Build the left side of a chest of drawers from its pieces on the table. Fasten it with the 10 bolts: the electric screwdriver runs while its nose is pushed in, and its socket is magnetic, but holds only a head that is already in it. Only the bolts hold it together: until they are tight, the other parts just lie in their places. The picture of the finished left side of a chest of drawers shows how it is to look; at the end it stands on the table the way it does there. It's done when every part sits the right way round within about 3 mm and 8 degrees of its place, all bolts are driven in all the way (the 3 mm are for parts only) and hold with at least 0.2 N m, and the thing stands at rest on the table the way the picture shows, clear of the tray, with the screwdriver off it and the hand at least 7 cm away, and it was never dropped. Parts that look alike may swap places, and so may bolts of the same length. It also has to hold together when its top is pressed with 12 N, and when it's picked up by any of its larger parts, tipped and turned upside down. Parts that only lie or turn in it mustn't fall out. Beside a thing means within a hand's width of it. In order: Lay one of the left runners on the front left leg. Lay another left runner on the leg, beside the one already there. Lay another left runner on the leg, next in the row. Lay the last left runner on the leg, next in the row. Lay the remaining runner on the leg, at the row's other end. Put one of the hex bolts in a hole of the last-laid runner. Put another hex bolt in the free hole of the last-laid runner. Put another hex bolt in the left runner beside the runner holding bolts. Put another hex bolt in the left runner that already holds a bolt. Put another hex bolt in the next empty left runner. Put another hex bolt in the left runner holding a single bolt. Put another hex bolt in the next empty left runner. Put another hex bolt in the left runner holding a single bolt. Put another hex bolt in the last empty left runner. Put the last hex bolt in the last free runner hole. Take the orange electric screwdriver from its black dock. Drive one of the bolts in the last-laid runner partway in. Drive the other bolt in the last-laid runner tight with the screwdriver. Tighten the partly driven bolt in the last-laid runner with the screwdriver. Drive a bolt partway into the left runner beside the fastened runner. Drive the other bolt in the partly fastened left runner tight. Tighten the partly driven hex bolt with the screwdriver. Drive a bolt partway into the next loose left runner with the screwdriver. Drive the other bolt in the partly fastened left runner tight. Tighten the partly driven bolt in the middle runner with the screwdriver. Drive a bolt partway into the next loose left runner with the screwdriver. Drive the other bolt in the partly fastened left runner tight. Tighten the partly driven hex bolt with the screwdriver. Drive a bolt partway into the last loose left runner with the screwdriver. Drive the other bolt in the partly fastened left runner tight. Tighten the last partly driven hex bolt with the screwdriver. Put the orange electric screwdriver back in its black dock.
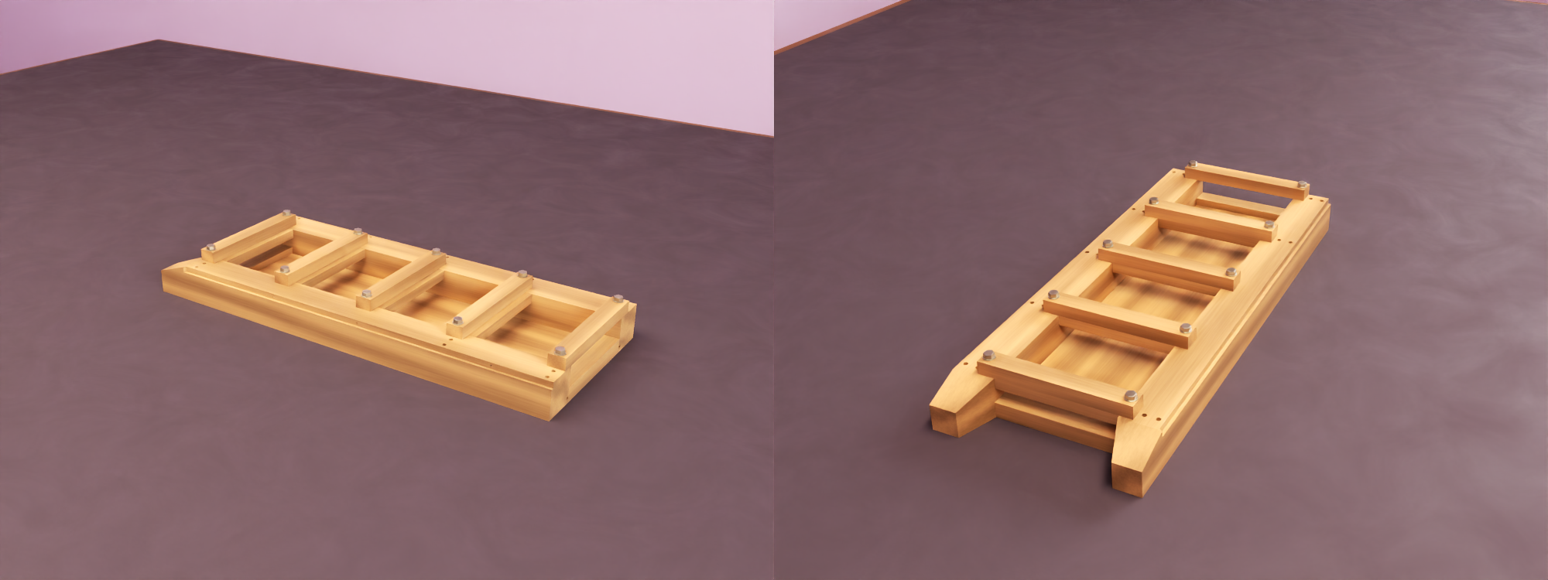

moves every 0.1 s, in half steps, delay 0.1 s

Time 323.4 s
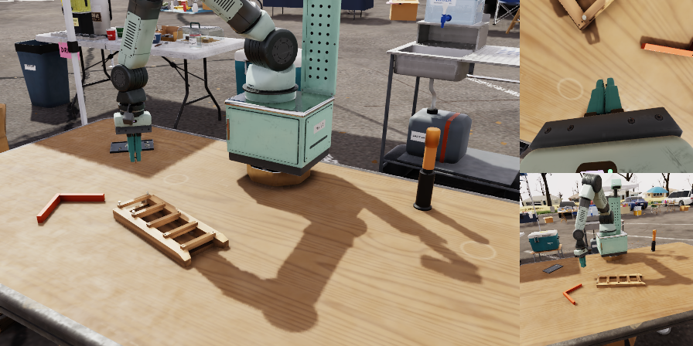C524 R414634566496600498407496465006e452502562

R551504417530466520500
R553502421528466522500
R555504423528466522500
R557508425526466524500
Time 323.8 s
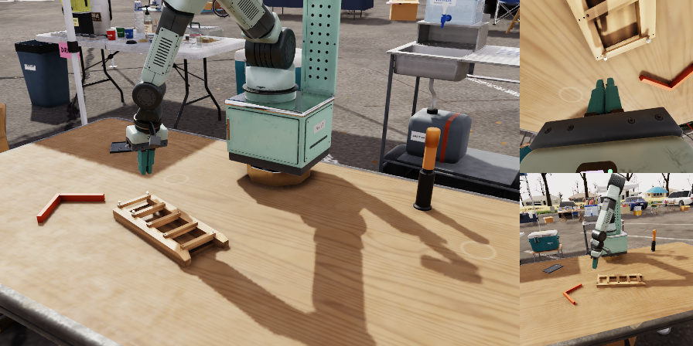C524 R425635548480597517419494441006e478507535

R553510433522468524500
R547518441516474522500
R535528454512480516500
R520532470508488510500
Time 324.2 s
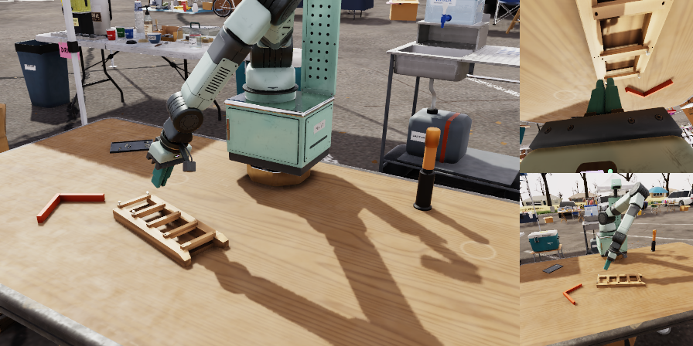C524 R436637533459588525436492423006e512522519

R512530486
R504520498500498502500
R502508500
R502502500
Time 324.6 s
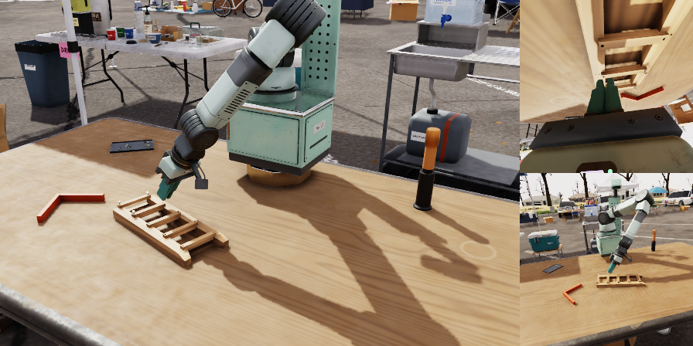C524 R439643530453585526441492419006e520531516

hold
hold
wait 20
R500502500
R502508502
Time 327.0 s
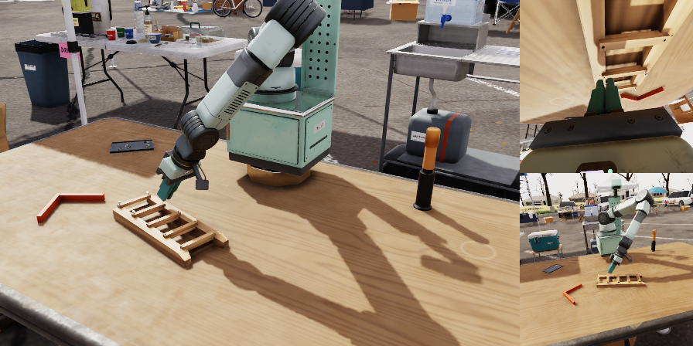C524 R439643530453585525441492419006e520531516

R504514502
R502512502
R500508500
hold
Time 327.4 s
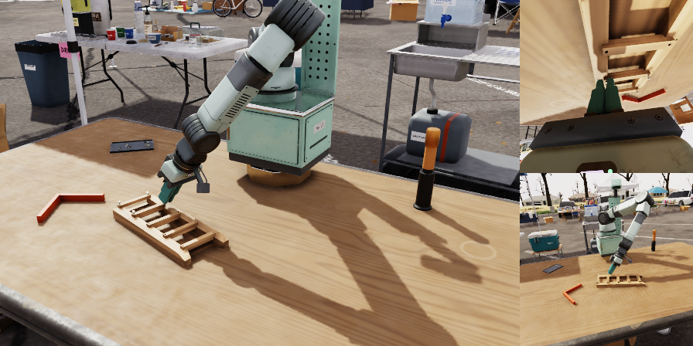C524 R440646530453585525441492419006e520533516

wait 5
R500502500
R500504500
R500504500
R500506500
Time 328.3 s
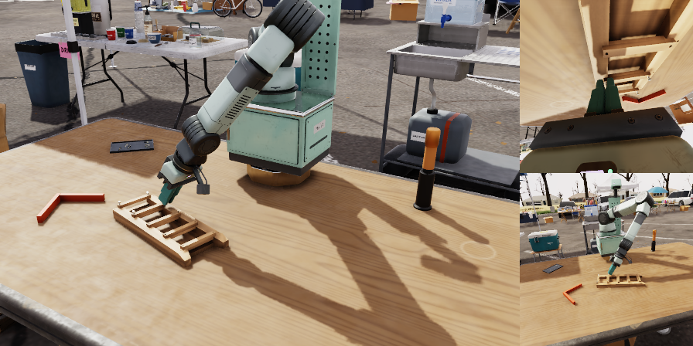C524 R440646530453585526441492419006e519534515

R500506500
R500506500
R500500500
hold
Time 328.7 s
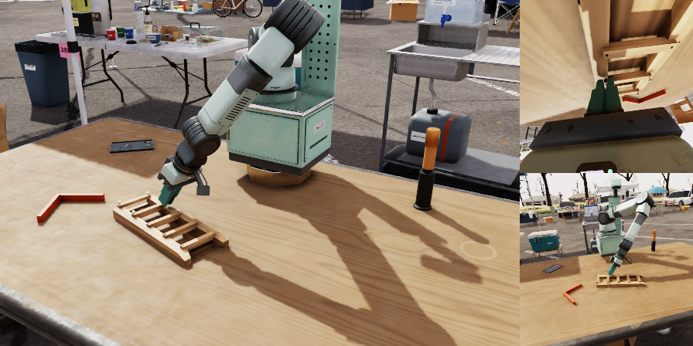C524 R440647530453584526441492420006e520534515

hold
hold
hold
hold
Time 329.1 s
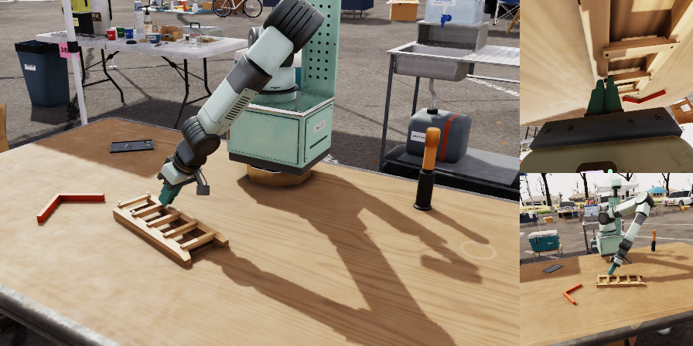C524 R440647530453585526441492419006e519534515

hold
hold
R500502500
R500504500
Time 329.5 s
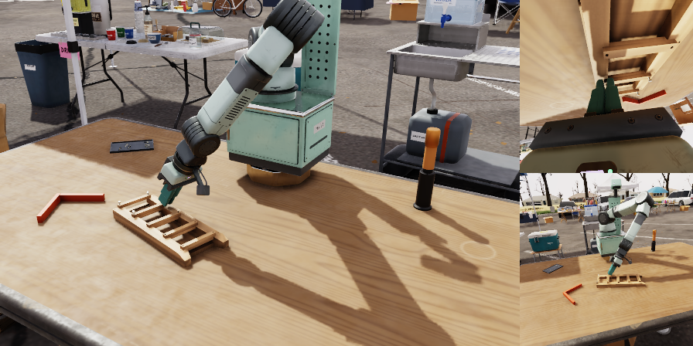C524 R440647530453585526441492419006e519534515

hold
hold
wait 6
R502504498
hold
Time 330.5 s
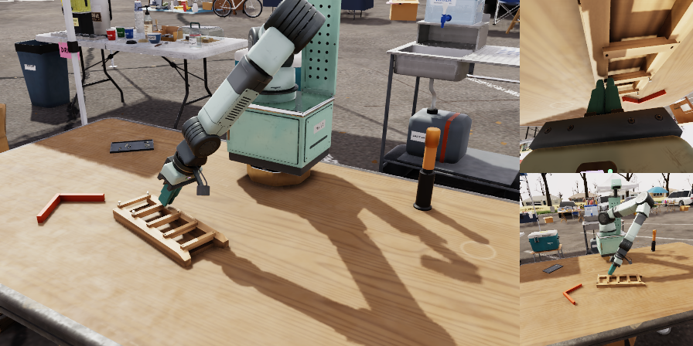C524 R440647530453584526441492419006e520534515

R502502498
hold
hold
hold
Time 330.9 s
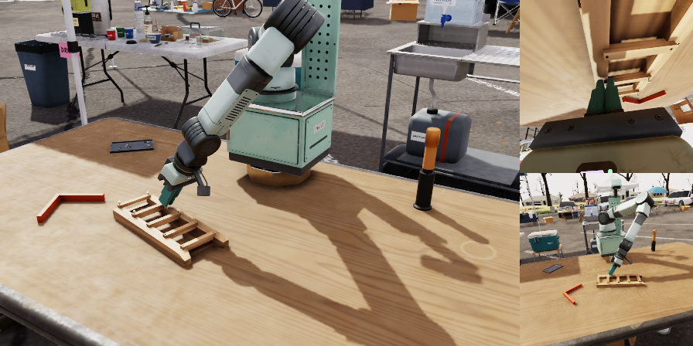C524 R440647530453585525441492419006e519534515

hold
hold
hold
hold
R500502500
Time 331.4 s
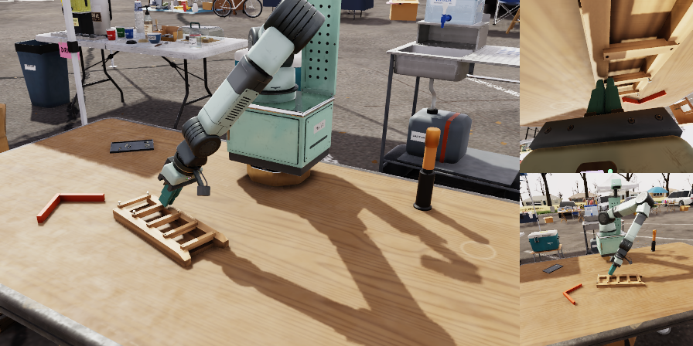C524 R440647530453585525441492419006e519534515

hold
R500504500
hold
hold
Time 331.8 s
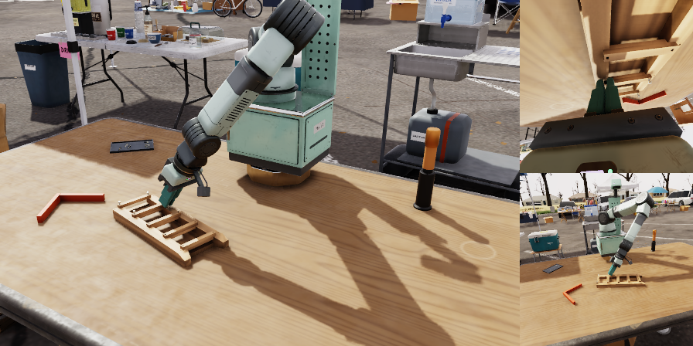C524 R440648530453585525441492419006e519535515

hold
hold
hold
hold
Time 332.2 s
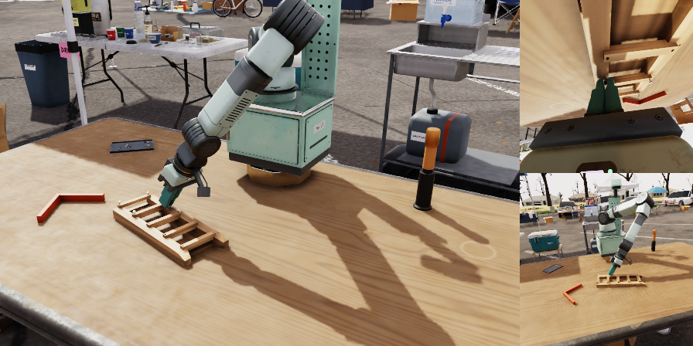C524 R440648530453585525441492419006e519535515

hold
R500502500
hold
R500502500
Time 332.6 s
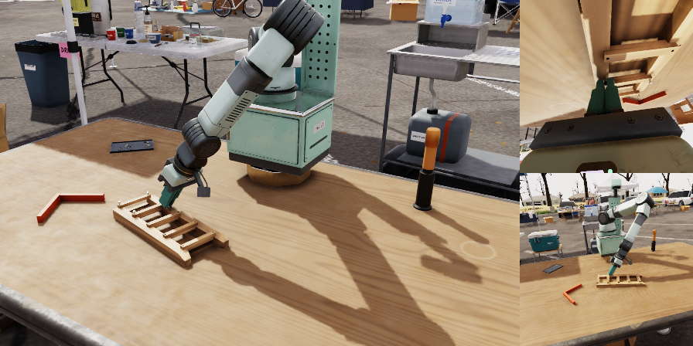C524 R440648530453585525441492419006e519535515

R500502500
R500502500
R500502500
R500502500
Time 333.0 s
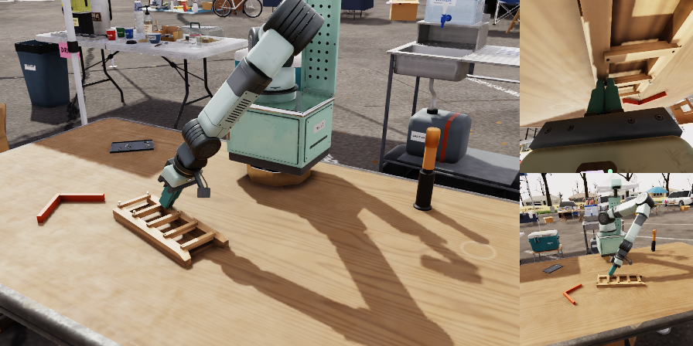C524 R440648530453585525441492419006e519535515

hold
hold
hold
hold
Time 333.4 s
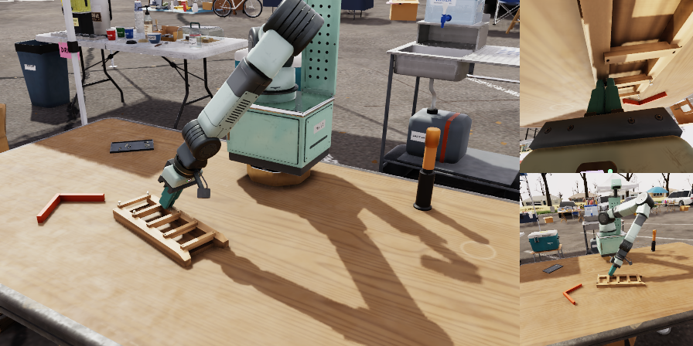C524 R440649530453585525441492419006e519535515

R500500500500500500514
R500500500500500500507
hold
hold
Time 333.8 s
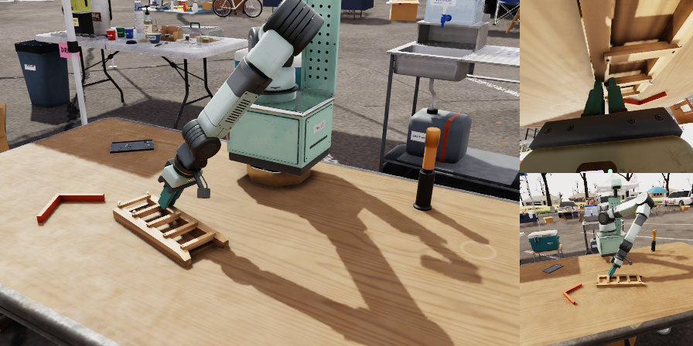C524 R440648529453585525441492419019e519535515

hold
hold
hold
hold
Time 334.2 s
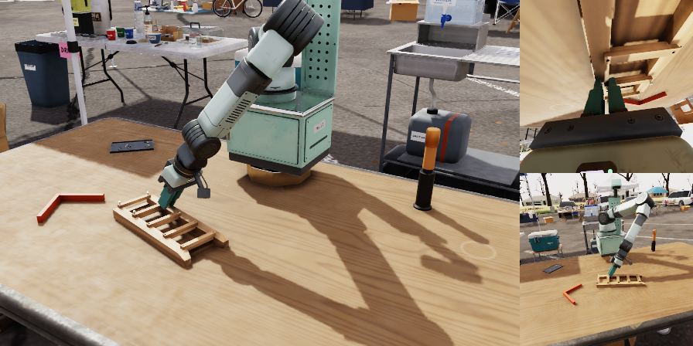C524 R440649530453585525441492419013e519535515

hold
hold
hold
hold
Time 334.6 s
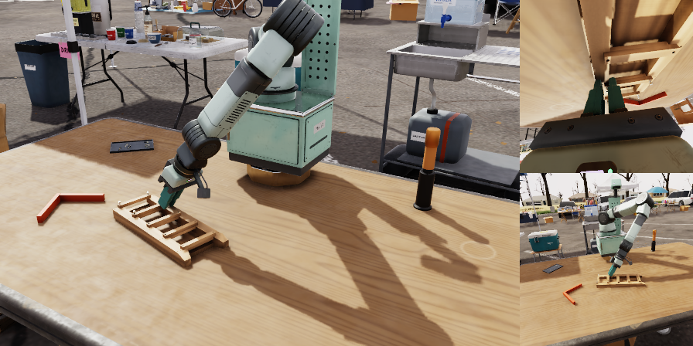C524 R440649530453585525441492419013e519535515

hold
hold
hold
hold
hold
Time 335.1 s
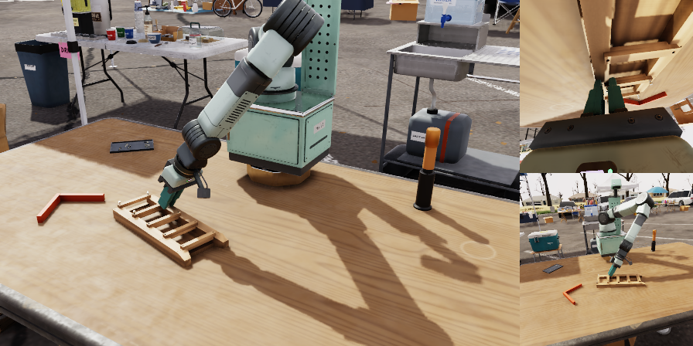C524 R440649530453585525441492419013e519535515

hold
hold
hold
hold
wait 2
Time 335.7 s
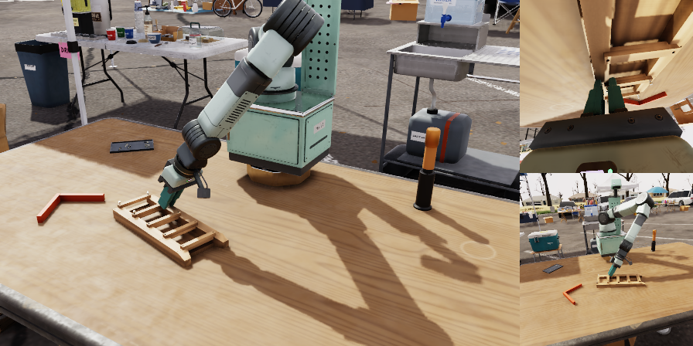C524 R440649530453585525441492419013e519535515

hold
hold
hold
hold
hold
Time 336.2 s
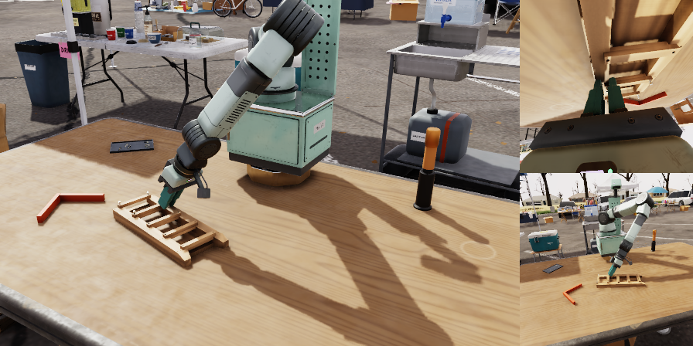C524 R440649530453585525441492419013e519535515

hold
hold
hold
hold
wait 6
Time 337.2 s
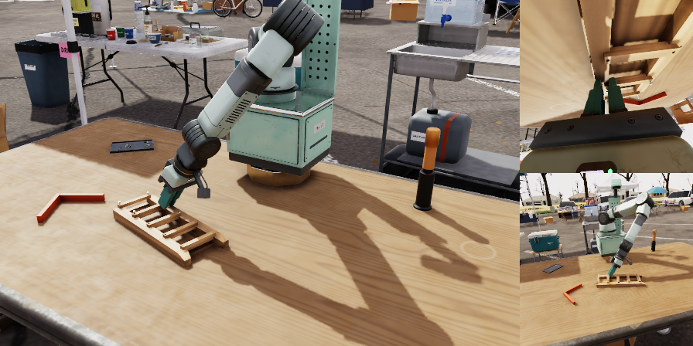C524 R440649530453585525441492419013e519535515

hold
hold
hold
hold
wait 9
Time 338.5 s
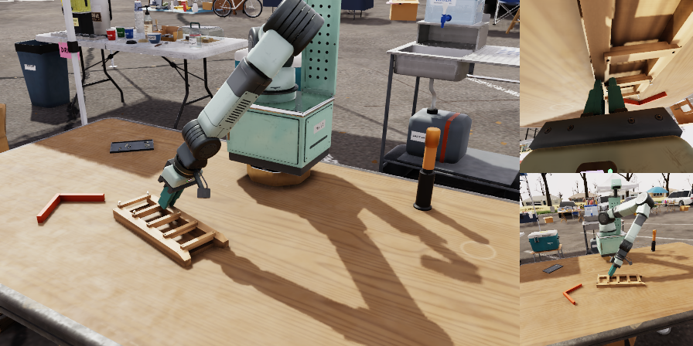C524 R440649530453585525441492419013e519535515

hold
hold
R500490500
R502472500502500498500
R494460510504504492500
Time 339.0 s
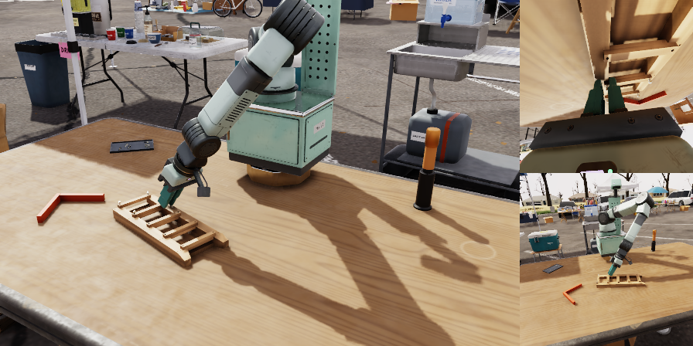C524 R440647530453585526441492419013e519535515

R478456526502510484500
R461462545496516478500
R447470565486522474500
R443480575478526474500
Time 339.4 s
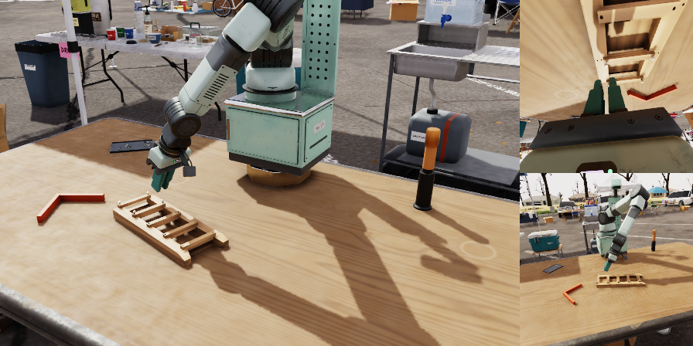C524 R435638537467590528434499425013e509524518

R443486579474528476500
R447490583474526476500
R449490587474526478500
R455492589472528480500
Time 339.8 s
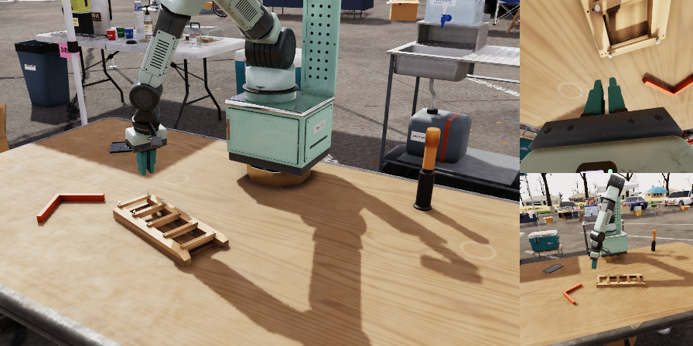C524 R423636555489598515420500440013e472508537

R463496588470528482500
R463496588470526484503
R461494591472526486500e430498621
R459494593472526488500
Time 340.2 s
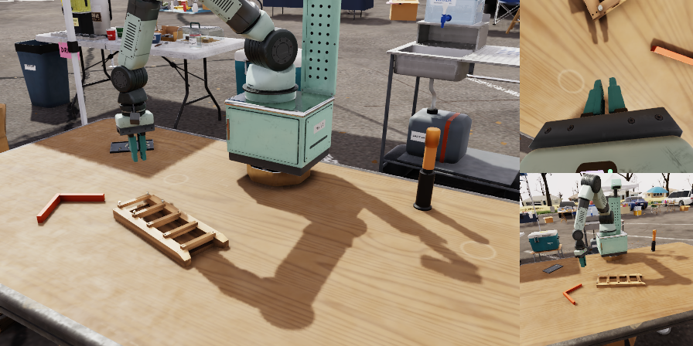C524 R414634574503600493410500457016e448502566

R457498589472524490496
R455500593472524490500
R453502589472524492500
R453504589472522494500
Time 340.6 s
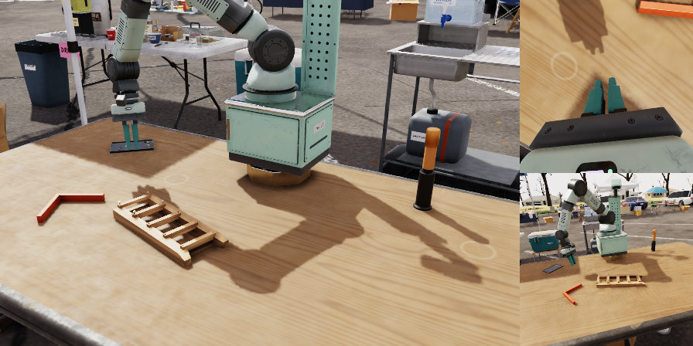C524 R405634593508596472404501474012e437505590

R455502591472522496500
R459502591474520496500
R461504593476520498500
R465510596476520498500
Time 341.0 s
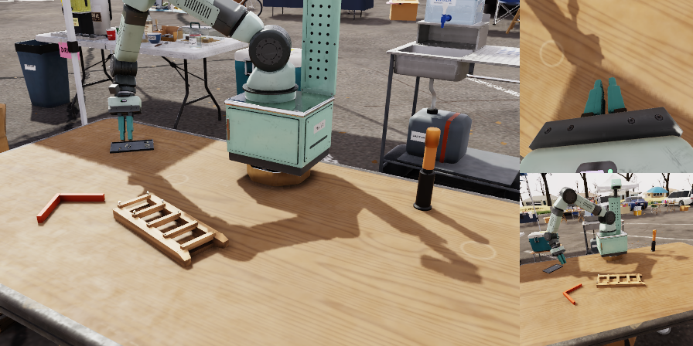C524 R395634613506588452401501489012e430515611

R467516602476520500500
R467520604476520500500
R467520598476518502500
R469522596478518502503
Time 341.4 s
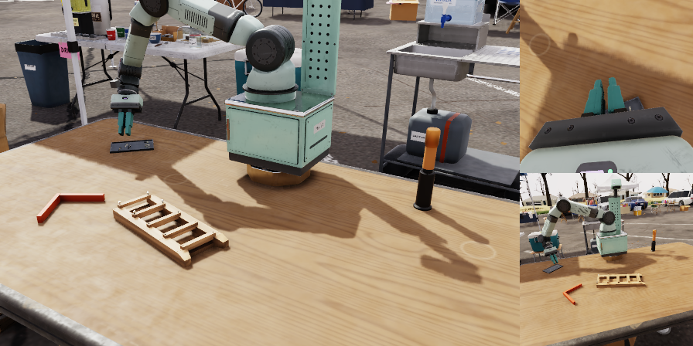C524 R387637635498577437400501504012e428529632

R471526592480518502500
R475528582482516504500
R483528566484512504496
R489528546490508502500
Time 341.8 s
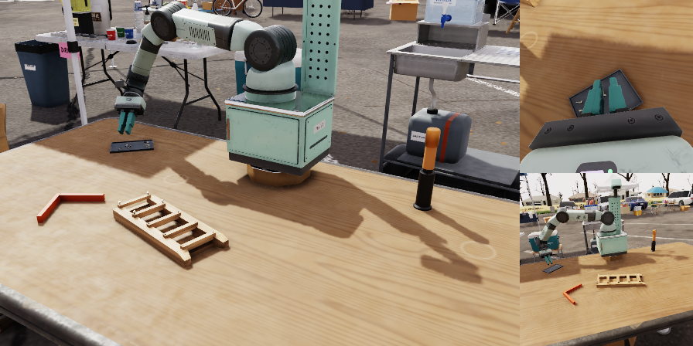C524 R382643654489567427401501516015e431549650

R494526520496504502500
R496520504498502502507
R498510500
hold
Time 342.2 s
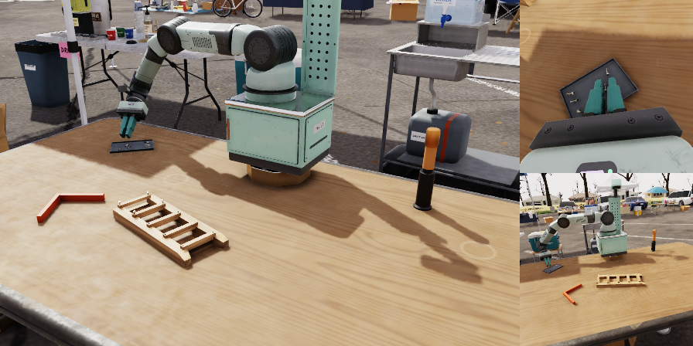C524 R381648658486564424402500518011e434560656

R500500500
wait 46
R500500498
R498502488
R494502476
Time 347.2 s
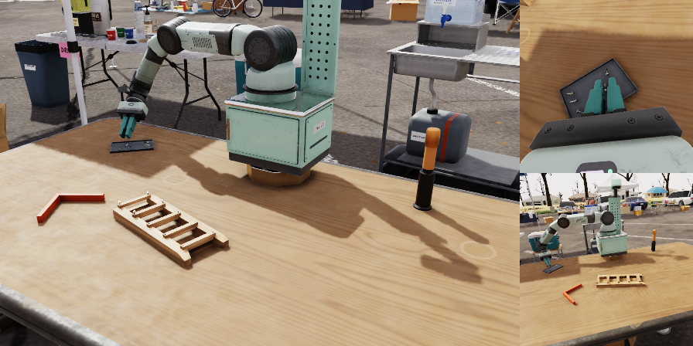C524 R381648658486564425402500518011e434561656

R492504466
R490504464500498500500
R491508462
R492512466500498500500
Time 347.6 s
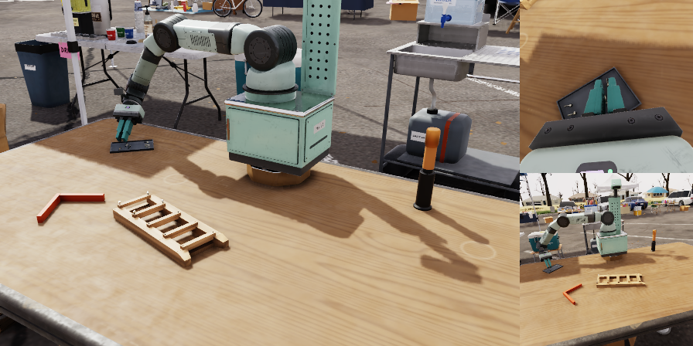C524 R379649650487564424402500518011e431558652

R496514478
R498516492
R500512498
hold
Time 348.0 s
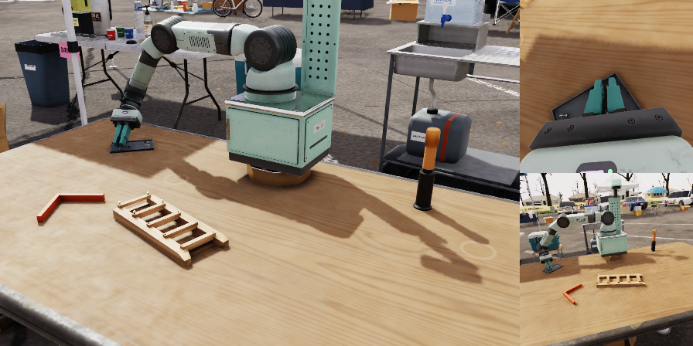C524 R378652646487564424401500517011e430559650

hold
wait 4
R500504500
R498508502
R500510502
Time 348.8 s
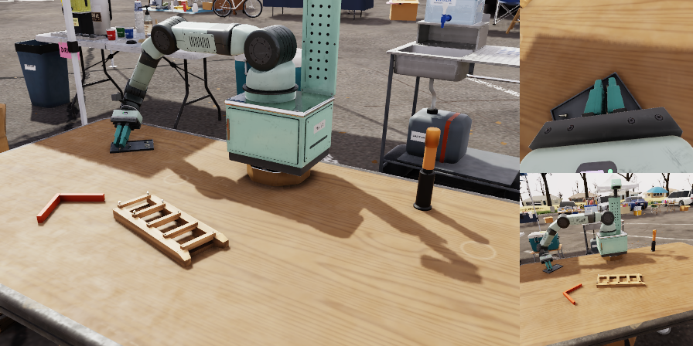C524 R378652646487564424401500517011e430560650

R500508500
R500506498
R500500500
R502500500
